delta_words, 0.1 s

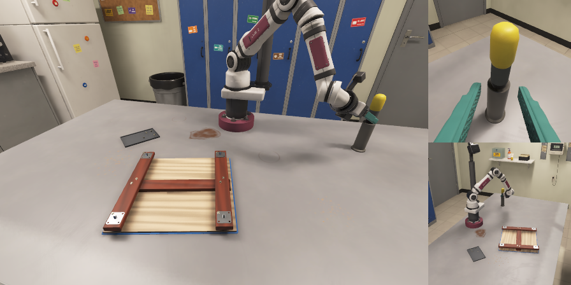R 509 291 624, 80 48 34, 39 0 -92, 50. Camera 434, -1 52 85, 100 2 0

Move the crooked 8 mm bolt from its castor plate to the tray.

R left 11 up 2 near 5 tipaway 0
